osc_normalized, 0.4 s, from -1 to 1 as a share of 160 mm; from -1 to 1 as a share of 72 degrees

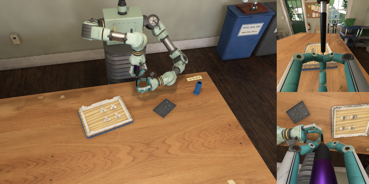R 505 10 290, -1 -2 -100, -37 -93 3, 24, tips 0 -21 144, 17 9 144, -17 10 144. L 506 9 154, 14 -99 -7, -85 -16 50, 0, tips 0 7 132, 6 -3 131, -6 -4 131. Base. Camera 1464 -190 1165, -67 15 -73, 20 98 2

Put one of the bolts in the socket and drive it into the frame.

[-0.002, 0.000, 0.017, 0.000, 0.000, 0.000, 0.86, 0.000, 0.000, 0.000, 0.000, 0.000, 0.000, 0.000, -0.006, 0.000, 0.002, 0.018, -0.003, 0.000, 0.000, 0.000, 1.00, 0.000, 0.000, 0.000, 0.006, -0.008, 0.010, -0.005, -0.001, 0.006, 0.000, 0.000, 0.000]
